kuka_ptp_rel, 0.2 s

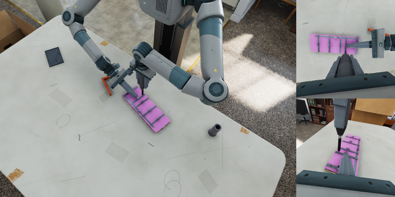R joints 50 29 -91 102 -98 20 -36, 466 121 32, 0 88 -48, 100 0 1, 0. L joints 68 40 -79 132 -105 98 -91, 433 155 152, -1 0 -100, -1 -100 0, 37. Torso joints 745. Base. Camera 890 501 1056, -39 -26 -88, -60 80 3

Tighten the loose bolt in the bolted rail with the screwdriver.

L: PTP_REL {A1 -0.13, A2 0.02, A3 -0.09, A4 -0.06, A5 -0.20, A6 -0.09, A7 -0.07}
L: GRIP(0.4)
